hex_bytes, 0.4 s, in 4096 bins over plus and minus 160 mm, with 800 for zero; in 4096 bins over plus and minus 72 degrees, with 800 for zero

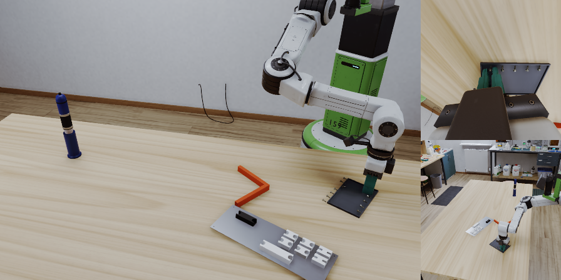R 472 704 852, -1 100 0, -49 0 -87, 10. Base. Camera 721, 0 53 85, 100 0 0

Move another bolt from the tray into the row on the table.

7FB7F77DE800800800E14800800800
